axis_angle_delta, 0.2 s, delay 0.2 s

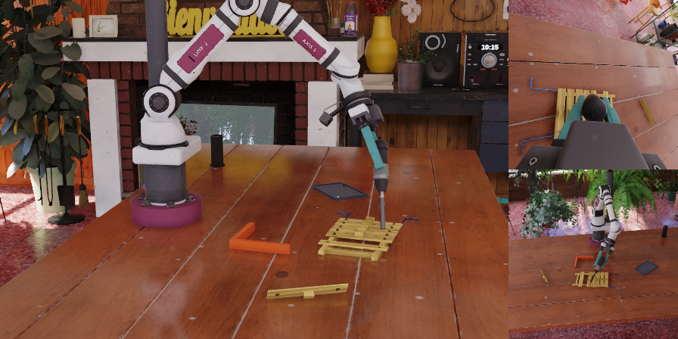R 515 -43 157, 37 -46 -80, -22 -89 41, 33. Camera 556 -1611 514, -20 95 -23, 98 20 -1

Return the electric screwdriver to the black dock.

position: 0.0 1.8 0.3; rotation: -0.18 -0.09 0.98 1.3; gripper: 0.0
